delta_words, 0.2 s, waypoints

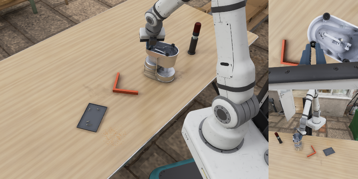R 82 712 938, -4 94 33, 100 1 9, 10. Base. Camera 1679, 1 74 67, 100 -1 0

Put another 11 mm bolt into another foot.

R left 2 up 17 near 2 tipnear 1 ccw 3 tipright 3 B500500500
